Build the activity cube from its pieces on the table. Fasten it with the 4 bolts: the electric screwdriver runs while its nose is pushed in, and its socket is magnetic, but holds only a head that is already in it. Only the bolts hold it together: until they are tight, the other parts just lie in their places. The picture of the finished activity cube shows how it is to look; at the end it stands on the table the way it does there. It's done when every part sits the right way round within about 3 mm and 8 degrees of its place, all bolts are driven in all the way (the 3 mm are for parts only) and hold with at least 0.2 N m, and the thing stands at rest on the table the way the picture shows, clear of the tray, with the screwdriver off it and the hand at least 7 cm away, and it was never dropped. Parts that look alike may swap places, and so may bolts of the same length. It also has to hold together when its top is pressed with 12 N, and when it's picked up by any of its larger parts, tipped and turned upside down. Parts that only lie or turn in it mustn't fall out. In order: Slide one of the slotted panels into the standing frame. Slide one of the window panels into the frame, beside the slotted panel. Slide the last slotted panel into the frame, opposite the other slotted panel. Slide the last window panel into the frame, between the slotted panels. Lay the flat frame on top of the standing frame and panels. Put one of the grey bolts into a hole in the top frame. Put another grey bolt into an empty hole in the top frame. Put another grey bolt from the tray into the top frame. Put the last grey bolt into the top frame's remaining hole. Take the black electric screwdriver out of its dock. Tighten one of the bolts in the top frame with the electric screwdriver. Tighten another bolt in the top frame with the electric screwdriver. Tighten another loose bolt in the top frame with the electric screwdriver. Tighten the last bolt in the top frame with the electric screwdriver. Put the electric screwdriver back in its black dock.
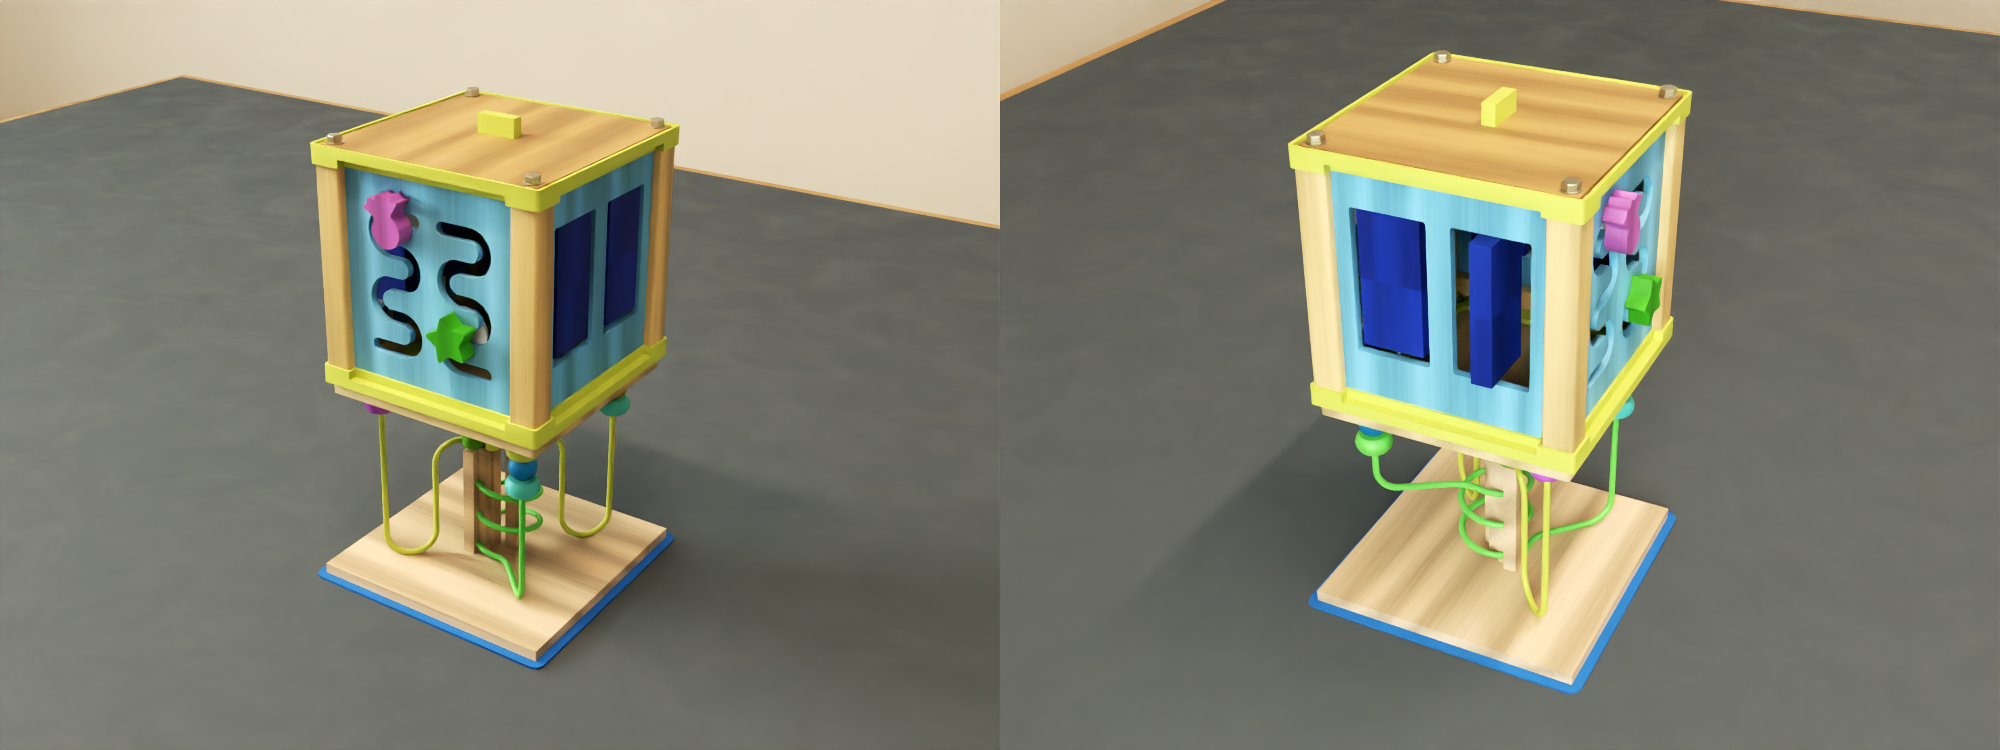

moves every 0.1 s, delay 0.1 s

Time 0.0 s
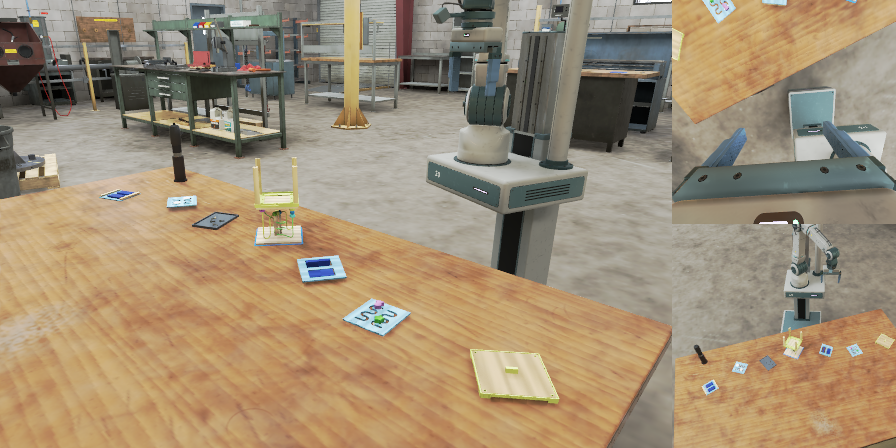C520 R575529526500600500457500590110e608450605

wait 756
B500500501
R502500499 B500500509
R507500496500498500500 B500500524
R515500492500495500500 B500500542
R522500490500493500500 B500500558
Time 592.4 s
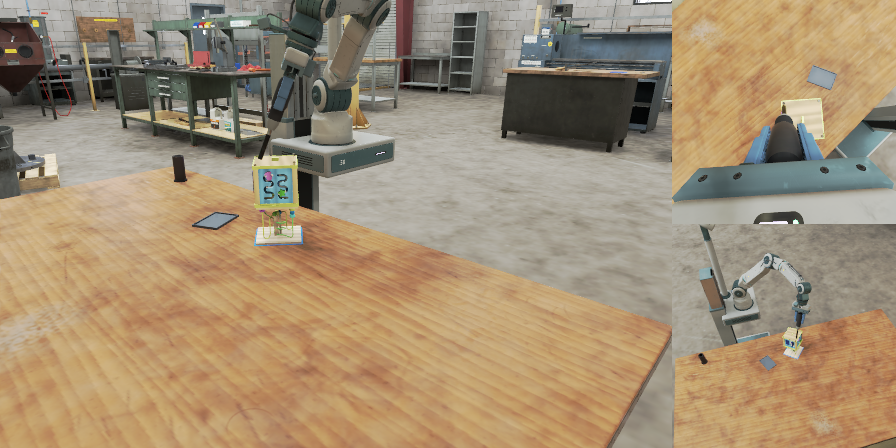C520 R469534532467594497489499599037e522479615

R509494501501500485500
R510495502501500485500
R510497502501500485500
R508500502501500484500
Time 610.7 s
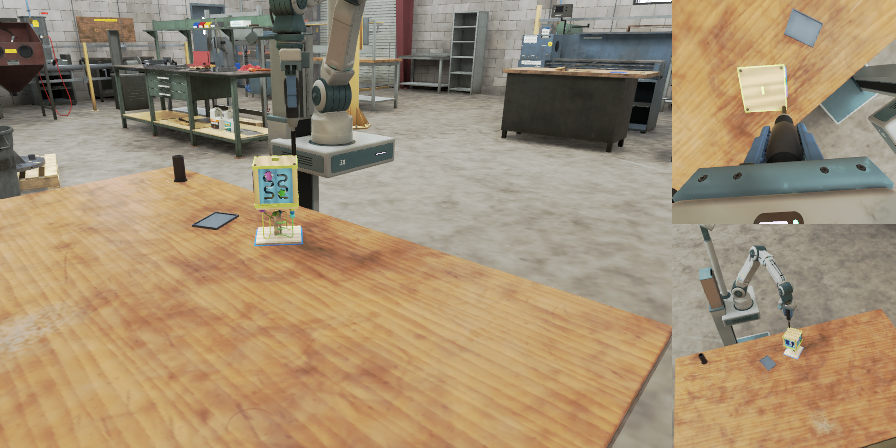C520 R475539556500600500488500599037e514464632

hold
R500504500
hold
R500504500
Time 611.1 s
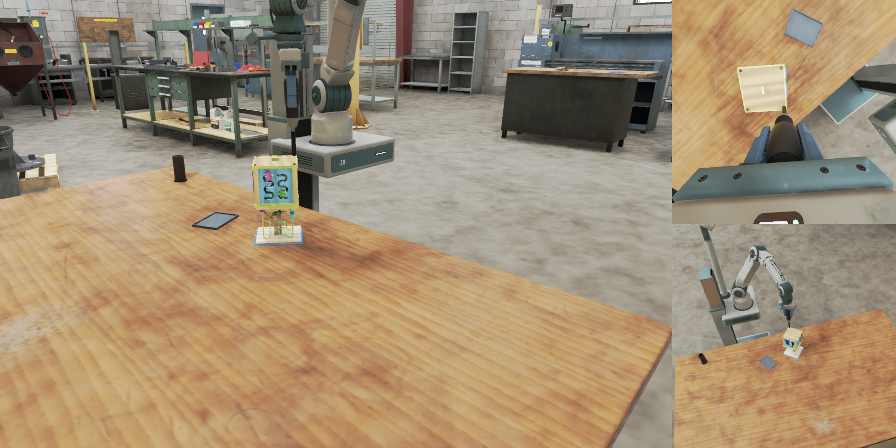C520 R475539556500600500488500599037e514464632

R500504500
hold
hold
R500504500
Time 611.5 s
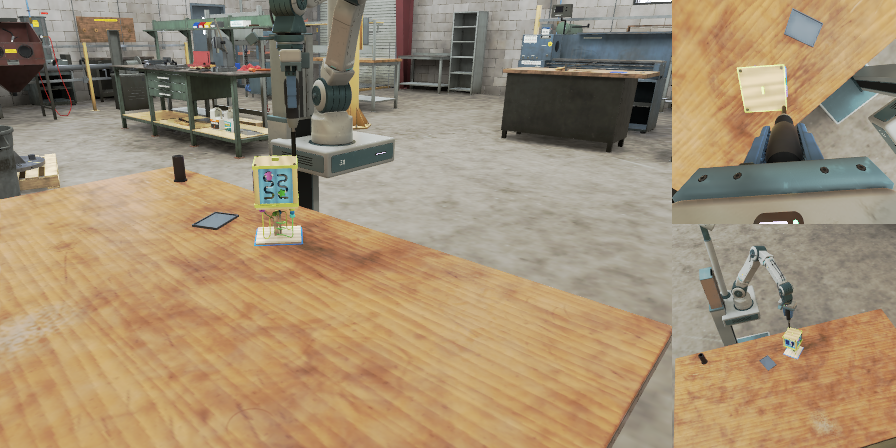C520 R475539555500600500488500599037e514464632

hold
hold
hold
R500504500
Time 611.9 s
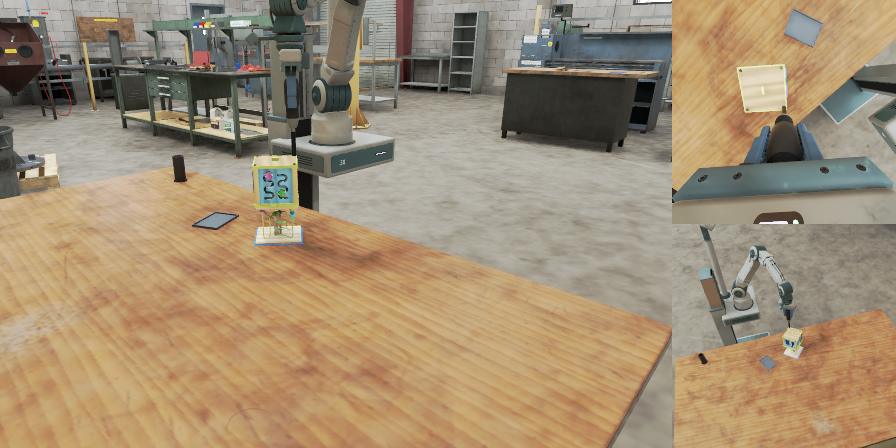C520 R475539556500600500488500599037e514464632

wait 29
R499503501499500499500
R497500503497500497500
R494499507494500494500
R490501511490500491500
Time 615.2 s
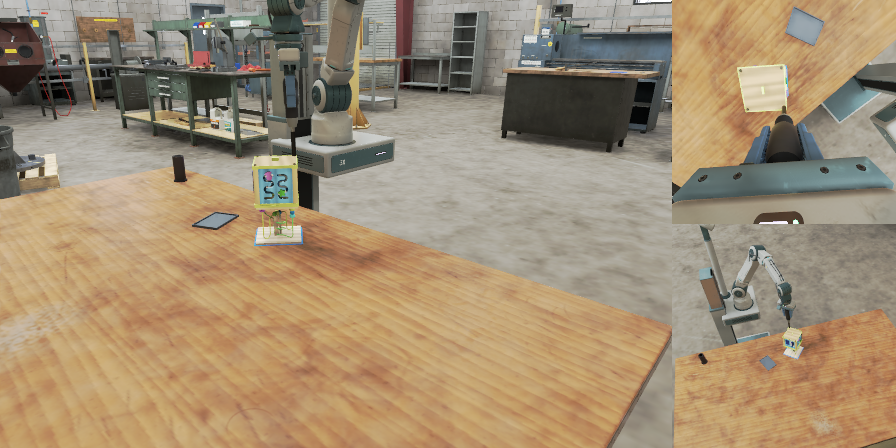C520 R474538557504600495488505599037e512462635

R487503514488501488500
R486505515487501487500
R486507514487500488500
R487507514488500489500
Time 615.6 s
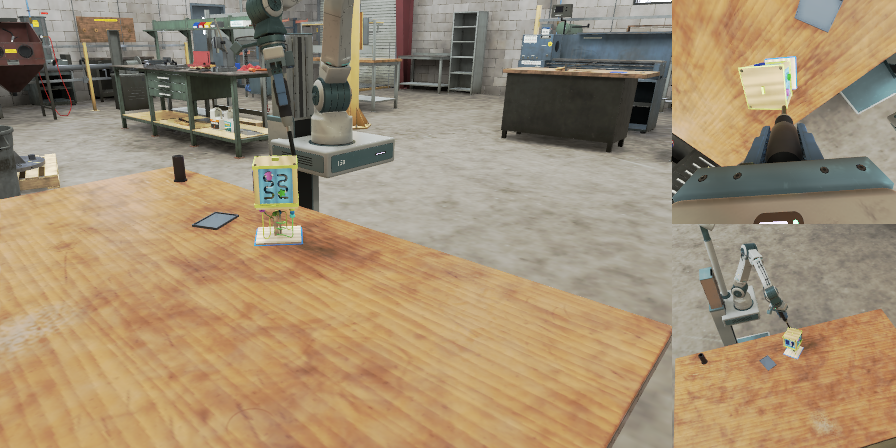C520 R469540562520596479491524597037e505457642

R489504511491500492500
R493499506496500496500
R496494503
R497492503
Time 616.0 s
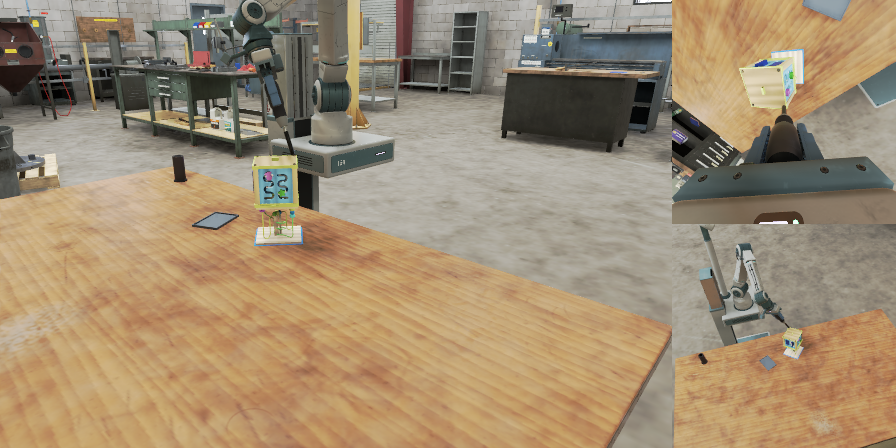C520 R465541566530590468494535593037e499455647

R492493505
R484493507500500501500
R474495511501500501500
R464499516502500502500
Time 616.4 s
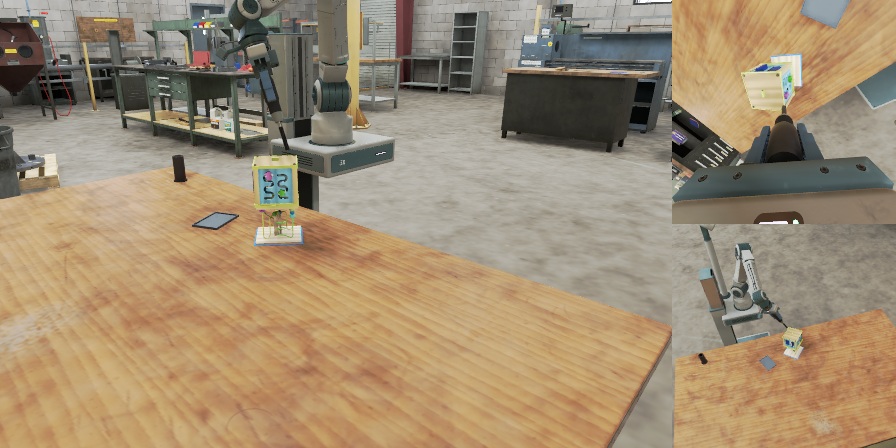C520 R459538569529591469493534594037e497455648

R457503521503500503500
R454506523504500503500
R454507526503500503500
R454508530503500503500
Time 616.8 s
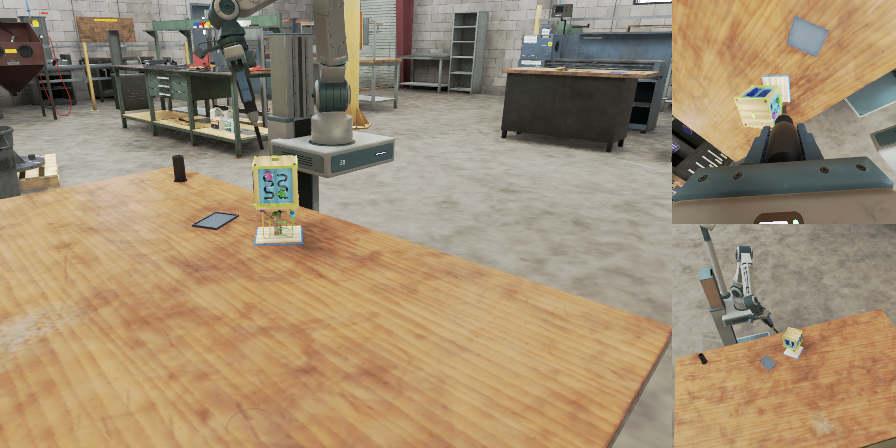C520 R443540576526593473492530595037e494456644

R456506534503500503500e487505489
R457505536504500503500
R459506536504500503500
R459507538504500504500
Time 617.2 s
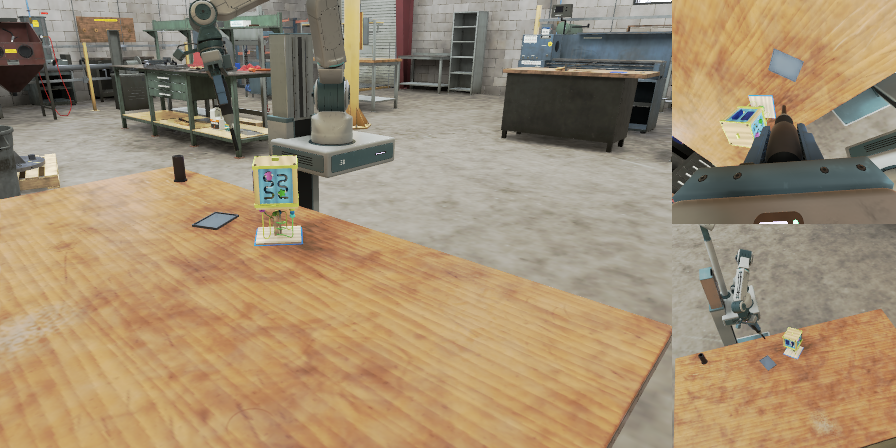C520 R425542590522595477491525596037e488458640

R461506539503500504500
R464504539503500503500
R465504540503501503500
R467506543504501503500
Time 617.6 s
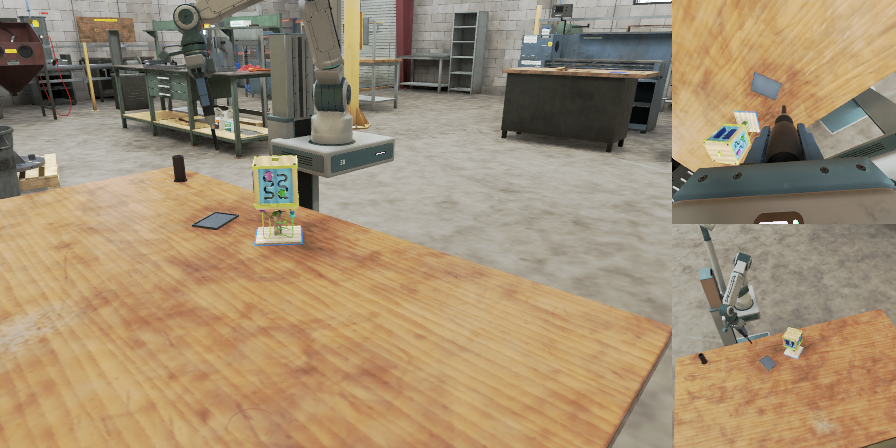C520 R409545606518597482490520597037e481460638

R470508546504500504500
R472509548504500503500
R474509548503500503500
R474510548503500503500
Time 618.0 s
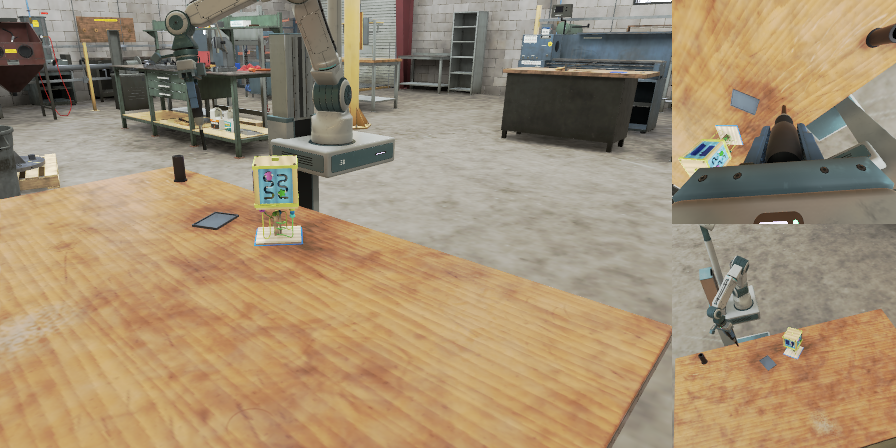C520 R395549627513598487490515598037e471463639

R476510548503500504500
R478510549504500504500e481507501
R478508550504500503500
R475507549504500503500
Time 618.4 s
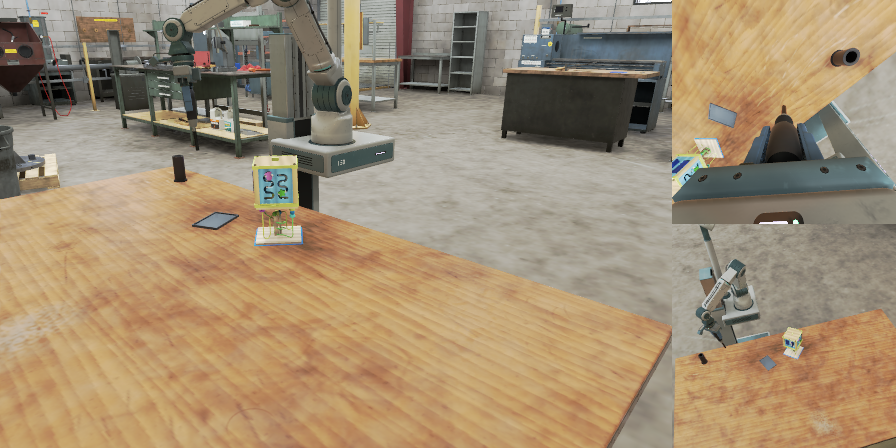C520 R387553644508599491489510599037e465464640

R470506548504500503500
R467506545503500503500
R465506542503500504500
R466507539503500504500
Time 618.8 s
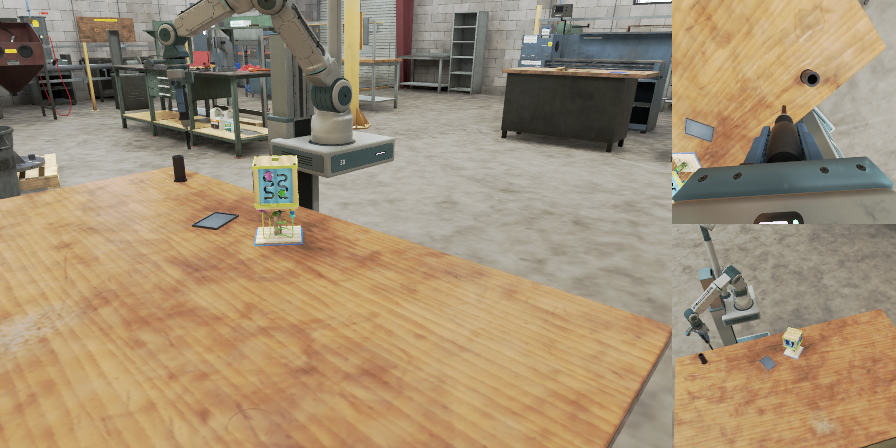C520 R374556663505600495488505599037e453469642

R470508533503500503500
R477509524502500502500
R485508517502500502500
R492506510
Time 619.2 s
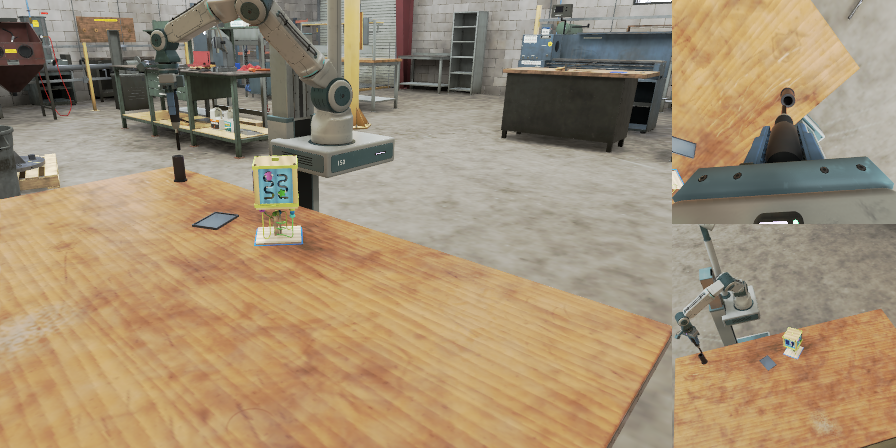C520 R363560676501600499488501599037e442475646

R497504504
hold
hold
hold
hold
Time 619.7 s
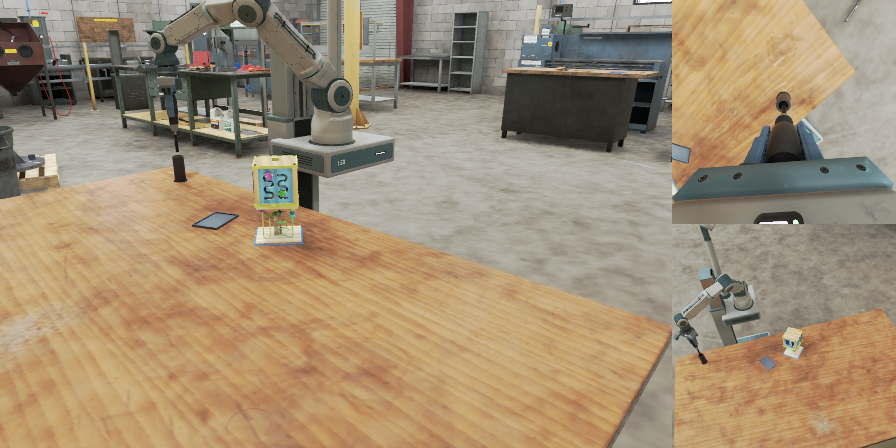C520 R361562678500600500488500599037e439477646

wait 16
R500501500
R500504500
R500510499
R501517499
R501524499e493510494
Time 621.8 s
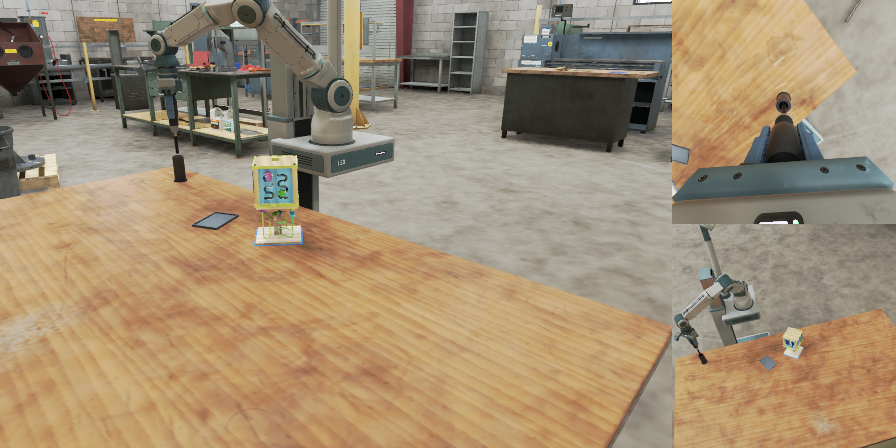C520 R361565677500600500488500599037e438478646

R501529499
R501531498
R502531499
R501526500
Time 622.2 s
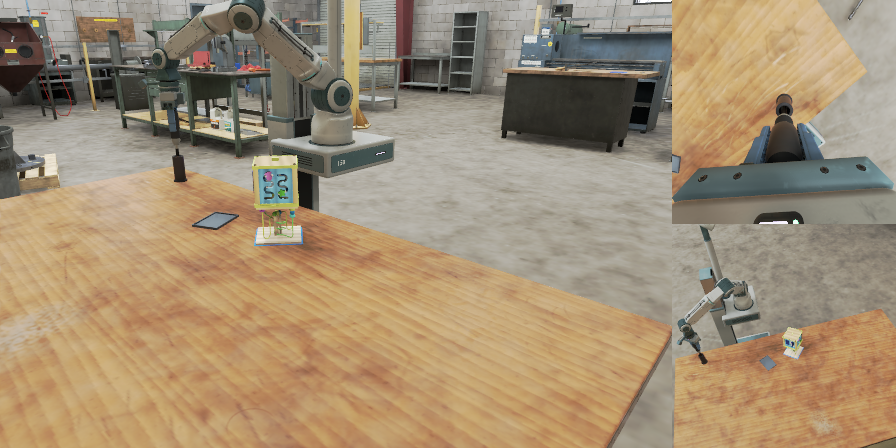C520 R362575677500600500488500599037e435482644

R501521500
R500515500
R500509500
R500504500
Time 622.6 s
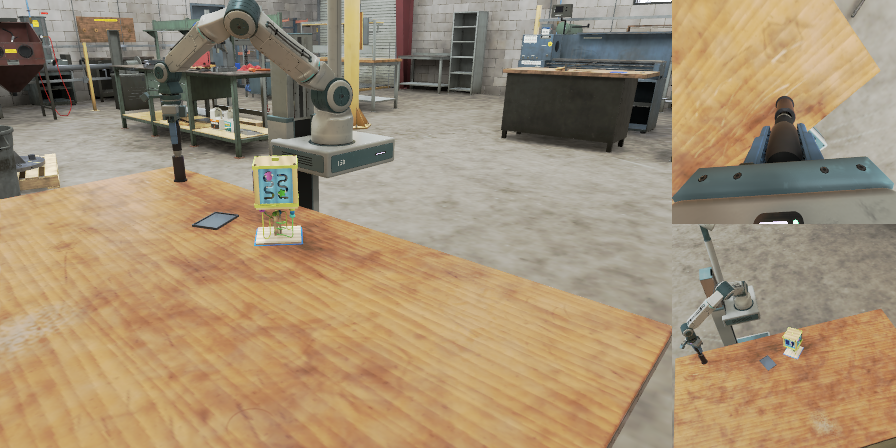C520 R362585677500600500488500599037e432485643

hold
hold
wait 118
R501500499500500500523
hold
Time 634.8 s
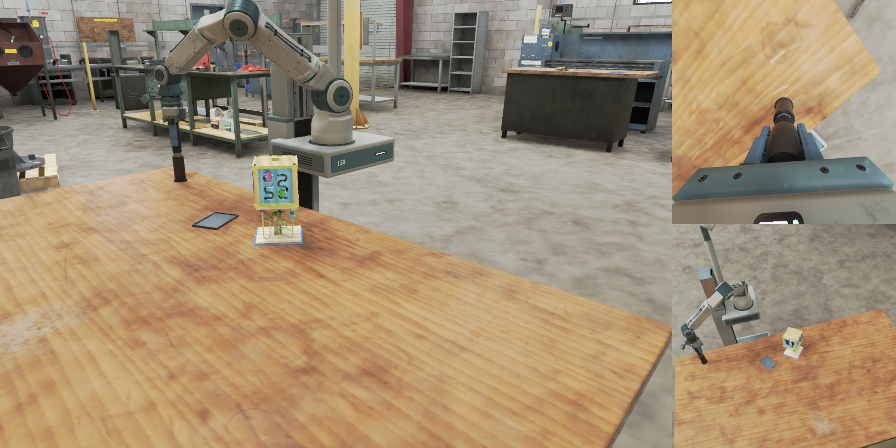C520 R361586677500600500488500599037e432486643

R501500499
hold
hold
R500497500
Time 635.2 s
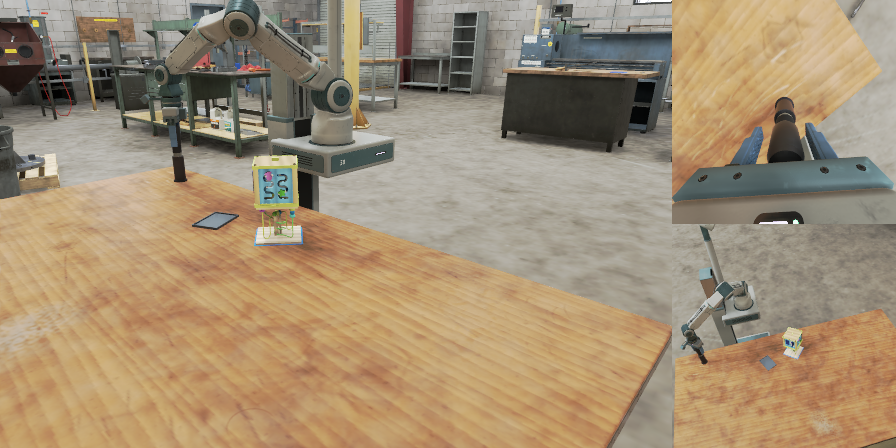C520 R362586677500600500488500599060e432486643

R500493501
R500485501
R500477501
R499468501
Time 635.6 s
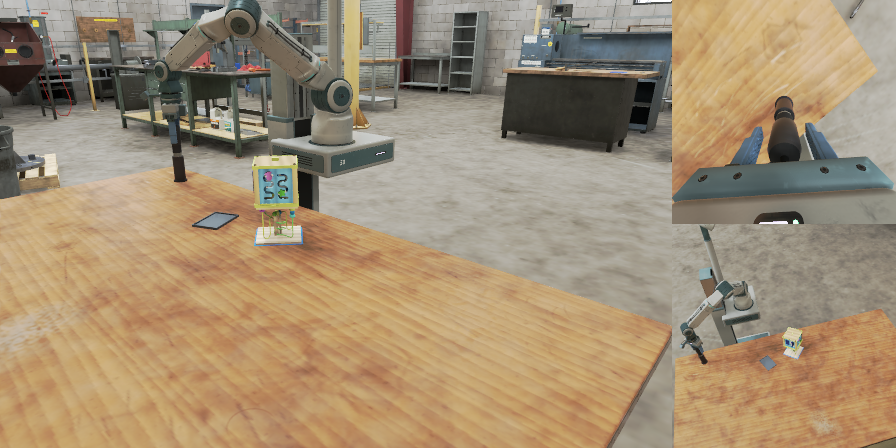C520 R362582677500600500488500599060e433485643

R499463502
R501463501
R501466501
R501474500e507493501
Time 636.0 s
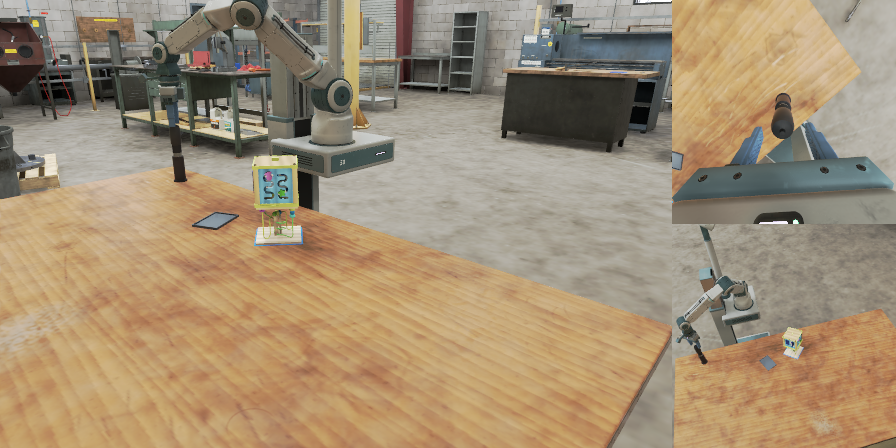C520 R362568677499600500488500599060e438479645

R500483501
R499491500
R499496500
R500499500
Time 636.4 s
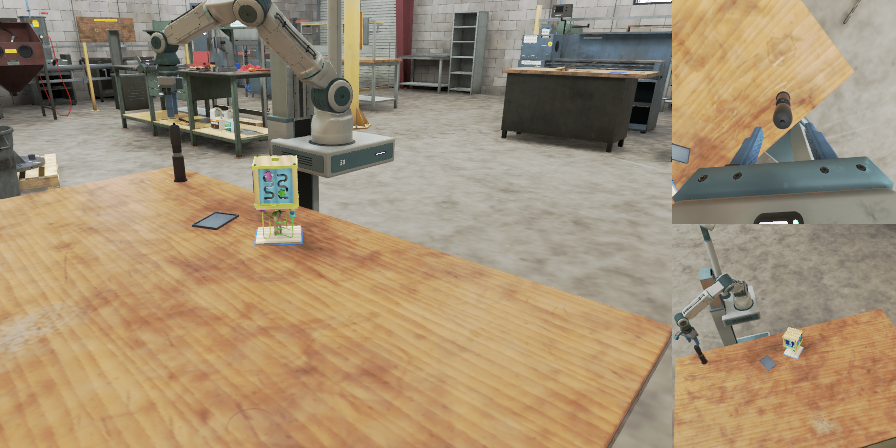C520 R362561678500600500488500599060e440477646

hold
hold
hold
hold
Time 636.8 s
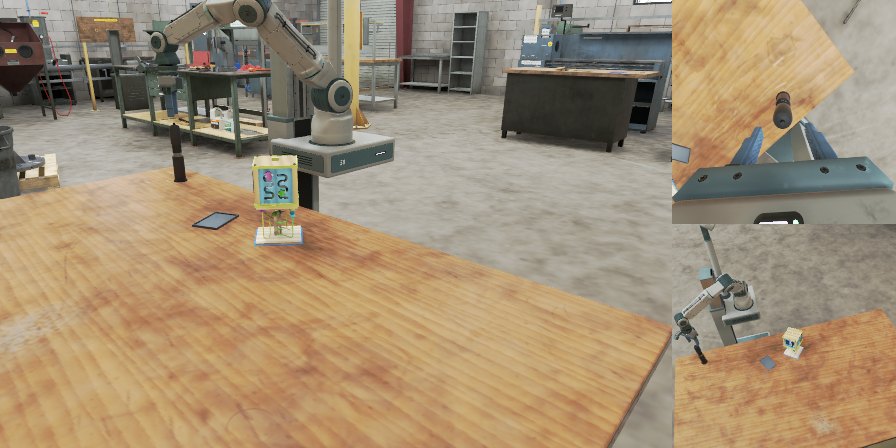C520 R362561678500600500488500599060e440477646

hold
hold
hold
hold
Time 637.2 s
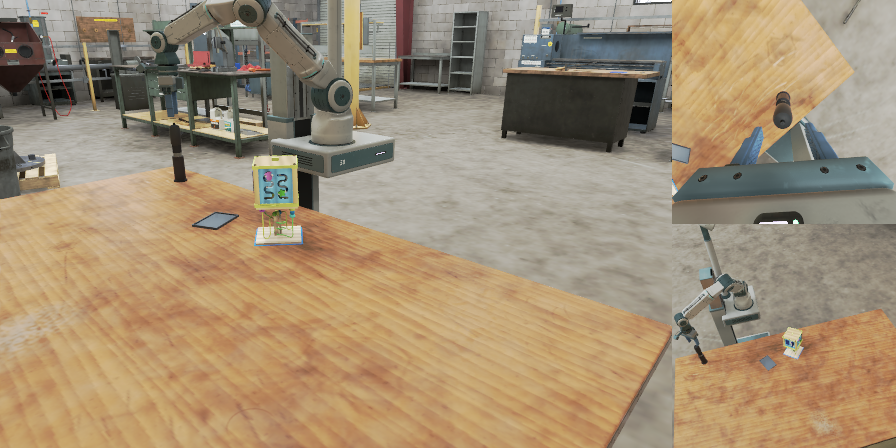C520 R362561677500600500488500599060e440477646

done
